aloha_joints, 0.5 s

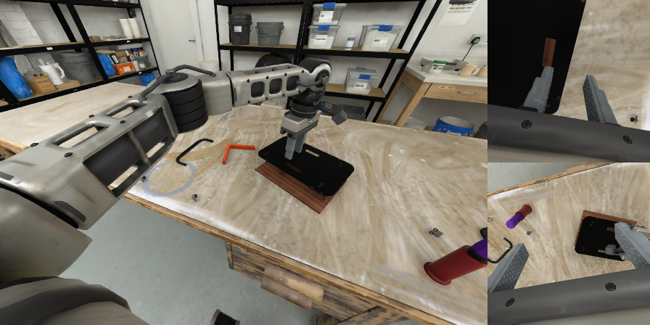R joints 145 24 -102 71 -45 116 -127, 381 -131 492, 0 0 -100, 0 100 0, 110. L joints 94 8 -89 55 -87 94 -67, 554 44 169, 0 0 -100, -91 42 0, 39. Torso joints 344. Base. Head 22 40. Camera 119 32 467, 71 29 -64, 37 -93 0
[1.644, 0.136, -1.558, 0.965, -1.522, 1.635, -1.174, 0.36, 2.523, 0.415, -1.780, 1.238, -0.782, 2.018, -2.225, 1.00, 0.344, 0.000, 0.000, 0.000, 0.383, 0.697]

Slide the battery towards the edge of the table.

[1.567, 0.102, -1.589, 0.887, -1.562, 1.556, -1.220, 0.36, 2.523, 0.415, -1.780, 1.239, -0.782, 2.018, -2.224, 1.00, 0.344, 0.000, 0.000, 0.000, 0.382, 0.696]
